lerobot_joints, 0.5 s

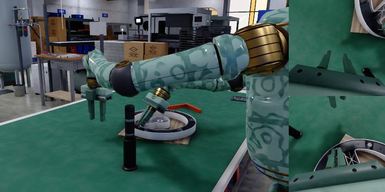R joints 67 -4 -70 69 76 -66 5, 531 187 62, 17 62 -77, 97 -26 1, 6. L joints 79 39 -62 64 108 -117 -9, 612 341 97, -1 1 -100, -93 -36 1, 38. Torso joints 259. Base. Camera -174 830 417, 71 -66 -25, -68 -73 1
{"right_j1.pos": 66.9, "right_j2.pos": -4.1, "right_j3.pos": -69.7, "right_j4.pos": 68.7, "right_j5.pos": 75.6, "right_j6.pos": -66.5, "right_j7.pos": 5.5, "right_grip.pos": 6, "left_j1.pos": 79.4, "left_j2.pos": 38.6, "left_j3.pos": -62.5, "left_j4.pos": 64.4, "left_j5.pos": 108.1, "left_j6.pos": -116.8, "left_j7.pos": -8.9, "left_grip.pos": 34, "t1.pos": 259.0, "forward.pos": 0.0, "left.pos": 0.0, "turn_left.pos": 0.0}

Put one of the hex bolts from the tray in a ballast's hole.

{"right_j1.pos": 66.6, "right_j2.pos": -4.4, "right_j3.pos": -69.7, "right_j4.pos": 67.8, "right_j5.pos": 75.3, "right_j6.pos": -65.7, "right_j7.pos": 4.7, "right_grip.pos": 0, "left_j1.pos": 79.4, "left_j2.pos": 38.6, "left_j3.pos": -62.5, "left_j4.pos": 64.4, "left_j5.pos": 108.1, "left_j6.pos": -116.8, "left_j7.pos": -9.0, "left_grip.pos": 34, "t1.pos": 259.0, "forward.pos": 0.0, "left.pos": 0.0, "turn_left.pos": 0.0}
